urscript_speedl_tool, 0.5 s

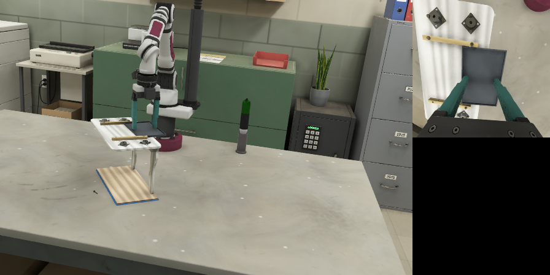R -166 460 1442, 0 100 0, 88 0 47, 60. Camera 669, 3 32 95, 100 -9 0

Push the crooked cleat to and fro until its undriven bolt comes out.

speedl(in_tool([0.001, 0.000, 0.006, 0.00, 0.00, 0.00]), a=5)
rq_move(63)
